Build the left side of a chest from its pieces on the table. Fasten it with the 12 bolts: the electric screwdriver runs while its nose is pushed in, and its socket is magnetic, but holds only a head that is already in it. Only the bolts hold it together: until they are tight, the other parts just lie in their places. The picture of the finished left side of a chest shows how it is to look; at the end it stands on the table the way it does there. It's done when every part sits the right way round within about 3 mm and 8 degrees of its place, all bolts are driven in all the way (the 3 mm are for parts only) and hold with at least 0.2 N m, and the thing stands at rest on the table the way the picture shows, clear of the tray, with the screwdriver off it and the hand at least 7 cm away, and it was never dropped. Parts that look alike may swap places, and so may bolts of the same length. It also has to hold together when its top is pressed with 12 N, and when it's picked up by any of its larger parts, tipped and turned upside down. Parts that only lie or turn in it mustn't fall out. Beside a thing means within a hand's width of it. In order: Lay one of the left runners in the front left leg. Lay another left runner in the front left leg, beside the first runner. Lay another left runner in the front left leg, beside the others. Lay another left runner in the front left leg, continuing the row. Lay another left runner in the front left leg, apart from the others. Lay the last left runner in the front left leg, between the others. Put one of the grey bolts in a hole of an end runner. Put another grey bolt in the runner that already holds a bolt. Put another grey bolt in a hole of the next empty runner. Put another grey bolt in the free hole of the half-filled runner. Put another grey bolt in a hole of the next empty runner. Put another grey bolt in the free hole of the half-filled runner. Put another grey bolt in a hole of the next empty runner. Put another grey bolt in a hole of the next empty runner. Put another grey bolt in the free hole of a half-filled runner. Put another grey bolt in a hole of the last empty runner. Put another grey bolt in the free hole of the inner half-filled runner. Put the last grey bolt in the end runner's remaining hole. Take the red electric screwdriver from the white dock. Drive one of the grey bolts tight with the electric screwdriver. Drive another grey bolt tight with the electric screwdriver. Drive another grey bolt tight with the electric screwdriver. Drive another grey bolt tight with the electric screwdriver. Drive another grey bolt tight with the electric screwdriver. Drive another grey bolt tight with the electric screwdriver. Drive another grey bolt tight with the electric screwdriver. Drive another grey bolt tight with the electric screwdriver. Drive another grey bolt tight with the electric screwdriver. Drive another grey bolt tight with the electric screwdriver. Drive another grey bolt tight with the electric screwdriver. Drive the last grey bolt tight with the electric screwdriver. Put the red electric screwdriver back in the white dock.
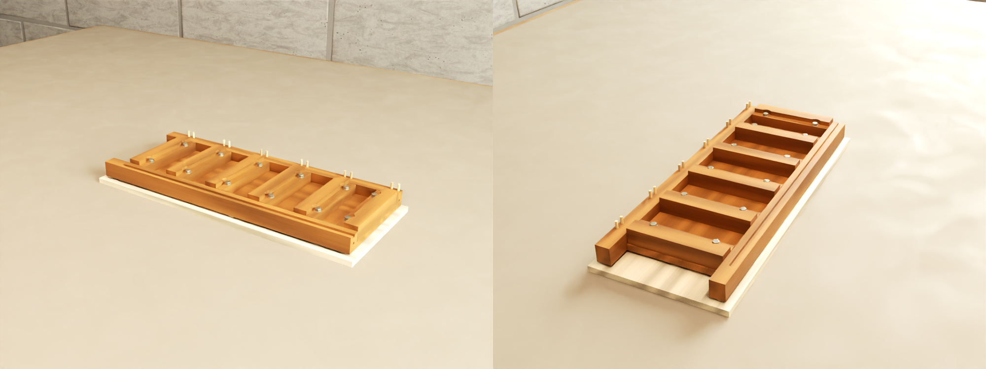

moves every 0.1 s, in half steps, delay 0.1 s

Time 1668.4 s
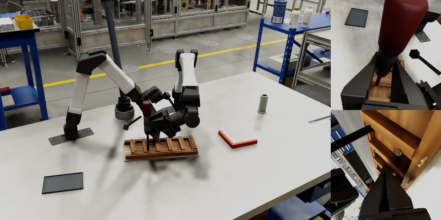C528 R495713558551563441470577556000 L486682545409542491486490598029

hold
hold
hold
hold
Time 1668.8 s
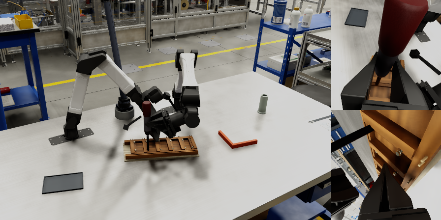C528 R495713558551563441470577556000 L486682545409542491486490598029

hold
hold
hold
hold
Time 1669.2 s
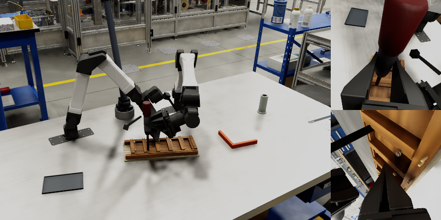C528 R495713558551563441470577556000 L486682545409542491486490598029

hold
hold
hold
hold
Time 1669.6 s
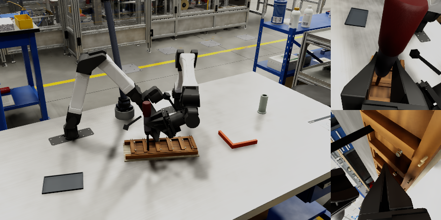C528 R495713558551563441470577556000 L486682545409542491486490598029

hold
hold
hold
hold
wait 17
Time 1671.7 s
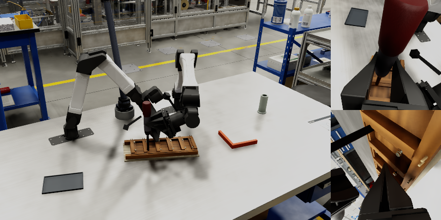C528 R495713558551563441470577556000 L486682545409542491486490598029

hold
hold
hold
hold
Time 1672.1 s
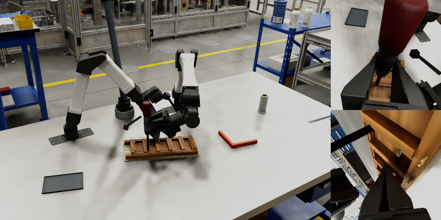C528 R495713558551563441470577556000 L486682545409542491486490598029

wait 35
L515640511
L515634511516502459500
L513622510513500464500
L510604506510500469500
L505586503510502474500
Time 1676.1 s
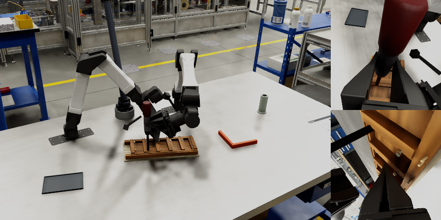C528 R495713557551563441470577556000 L486682545409541490485491598029

L503568504507502479500
L503550502505500487500
L501534503502502492500
L496516503499502497500
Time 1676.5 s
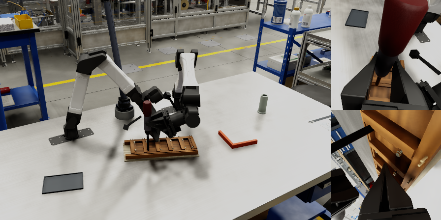C528 R495713558551563441470577556000 L486681545409539490485490598029

L494500503497502501500
L492484502495502504500
L492470502492502509500
L492456502490502513500
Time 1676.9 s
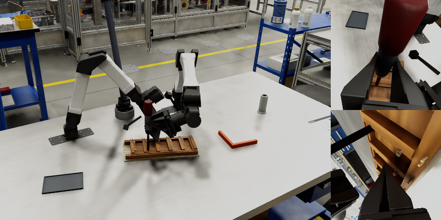C528 R495713557551563441470577556000 L486680545408537491486490599029

L492440502488502516500
L491426504485502519500
L490408506483504522500
L490396506480504523500
L491390504
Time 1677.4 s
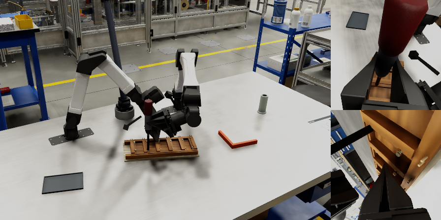C528 R495713557551563441470577556000 L486676546407535491487491599029

L494406503
L495428504489502512500
L495444504495502509500
L494452503495502504500
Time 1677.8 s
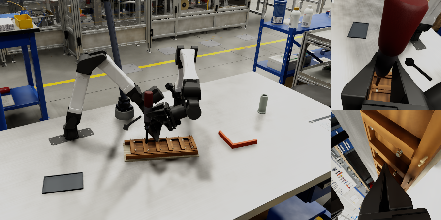C528 R495713557551563441470577556000 L486670546406534490487493599029

L488462500497502501500
L479476497498504499500
L462478495496508503500
L449474492494512506500
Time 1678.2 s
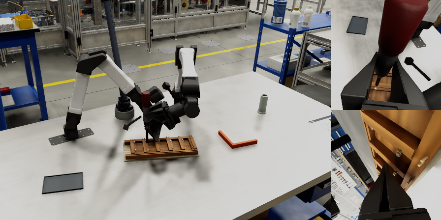C528 R495713557551563441470577556000 L483671545409541493488491599029

L442470493495514509500
L443466495494512510500
L454470497491510511500
L468474496
